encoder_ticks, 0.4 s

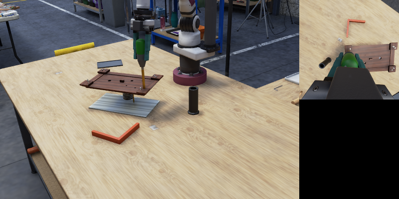R joints -26 14 98 -18 66 -18, 380 185 261, 18 9 -98, 43 -90 -1, 37. Camera 957 1205 667, -45 -77 -45, -84 53 -6
1754,2207,3158,1844,2805,1841,37

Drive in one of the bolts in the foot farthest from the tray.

1753,2209,3162,1845,2798,1844,27
